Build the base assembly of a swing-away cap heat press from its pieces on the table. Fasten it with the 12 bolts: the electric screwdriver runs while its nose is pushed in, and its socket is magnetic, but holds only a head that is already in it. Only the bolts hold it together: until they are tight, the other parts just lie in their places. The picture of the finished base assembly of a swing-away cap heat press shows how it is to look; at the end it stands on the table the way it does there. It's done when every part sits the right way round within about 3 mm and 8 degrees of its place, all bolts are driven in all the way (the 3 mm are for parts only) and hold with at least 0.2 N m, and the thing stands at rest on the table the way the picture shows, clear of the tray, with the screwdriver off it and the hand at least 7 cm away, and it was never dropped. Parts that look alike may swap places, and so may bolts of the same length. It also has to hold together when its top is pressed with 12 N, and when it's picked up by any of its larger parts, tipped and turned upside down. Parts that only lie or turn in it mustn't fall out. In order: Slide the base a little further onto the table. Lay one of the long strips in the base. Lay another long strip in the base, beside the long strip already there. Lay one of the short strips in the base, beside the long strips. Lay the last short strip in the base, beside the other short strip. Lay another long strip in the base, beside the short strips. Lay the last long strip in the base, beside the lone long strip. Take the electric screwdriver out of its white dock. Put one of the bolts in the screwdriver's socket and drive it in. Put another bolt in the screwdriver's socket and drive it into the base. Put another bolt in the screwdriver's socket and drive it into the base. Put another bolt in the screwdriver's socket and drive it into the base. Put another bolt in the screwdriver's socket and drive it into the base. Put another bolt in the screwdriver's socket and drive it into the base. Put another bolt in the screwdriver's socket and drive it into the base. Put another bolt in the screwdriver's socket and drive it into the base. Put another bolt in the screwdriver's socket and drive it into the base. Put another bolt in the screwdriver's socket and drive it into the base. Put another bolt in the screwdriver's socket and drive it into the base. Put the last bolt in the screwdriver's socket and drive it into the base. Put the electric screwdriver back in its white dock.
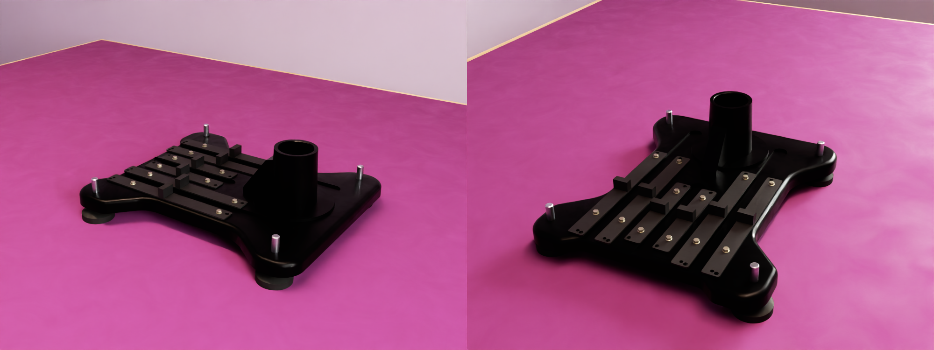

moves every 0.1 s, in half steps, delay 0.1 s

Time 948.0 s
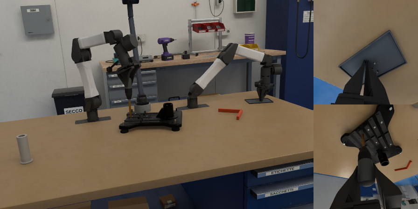C514 R459568612533592479555499583037 L655617686502600501430501571006

hold
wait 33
L503500503500498500500
R510494493497500494500 L501492501500492500500
R503490497497500497500 L501484499500482500500
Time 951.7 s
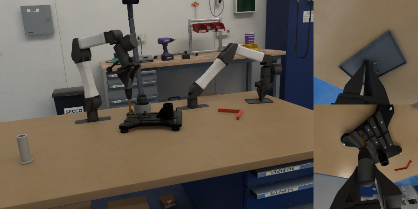C514 R459568612533592479555499583037 L655617686502600501429501571006

R501488499499500499500 L506482497500458500500
R500488497 L513482499499430496500
R501490496499502499500 L518484502497406494500
R501492496 L521490504497392494500
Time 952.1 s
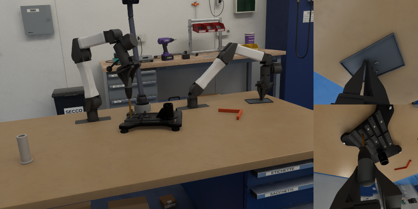C514 R458567612533592479555499583037 L656615686502600501416502554006

R506494494499502496500 L523494506497386494500
R510496493497502494500 L523496506496384493500
R510498493 L518494507496388493500
R510502493 L516496507496396493500
